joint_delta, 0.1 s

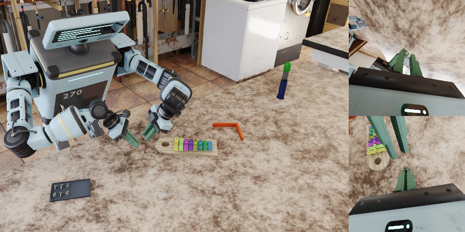R joints 99 24 -66 108 -125 71 27, 556 20 118, 43 51 -75, 76 -65 0, 4. L joints 114 14 -63 58 103 -104 129, 583 58 158, -36 -42 -83, 93 -22 -29, 16. Torso joints 323. Base. Camera 1482 -535 915, -66 54 -53, 62 78 3

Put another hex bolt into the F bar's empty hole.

R499499500501496495496496 L485500501519498516516500 B500500500
